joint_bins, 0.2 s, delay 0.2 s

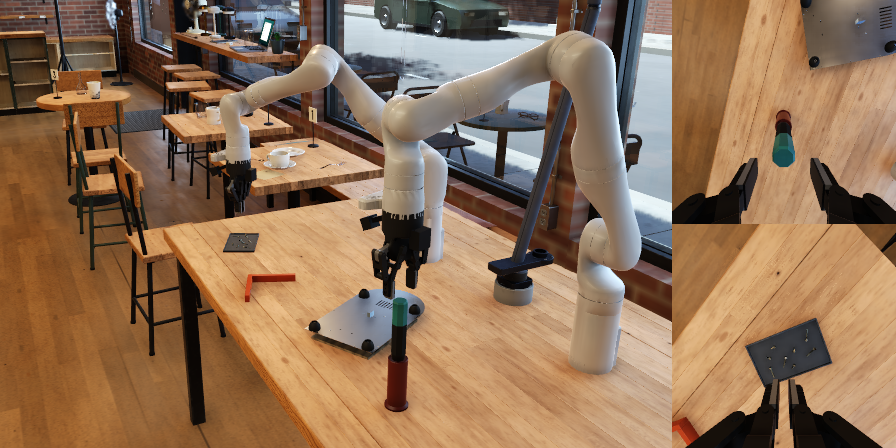R joints -21 47 34 74 -29 67 9, 519 -675 892, 3 2 -100, -75 -66 -3, 9. L joints -9 26 -25 83 11 74 56, 523 271 1029, -1 0 -100, -96 -30 1, 55. Camera 1146 1254 1576, -42 -84 -35, -90 44 0

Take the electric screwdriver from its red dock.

130 129 132 131 119 127 100 29 129 132 129 135 130 118 126 166
